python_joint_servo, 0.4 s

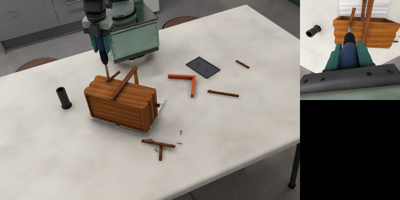R joints 13 11 -14 121 0 48 6, 336 -201 323, 0 -5 -100, 55 84 -4, 34. Camera 1240 -337 920, -67 22 -70, 39 92 -8
arm.servo_j([0.224, 0.196, -0.248, 2.103, 0.005, 0.831, 0.108])
arm.gripper.move(0.034)

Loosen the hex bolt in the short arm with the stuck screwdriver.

arm.servo_j([0.213, 0.187, -0.247, 2.119, -0.008, 0.803, 0.126])
arm.gripper.move(0.000)
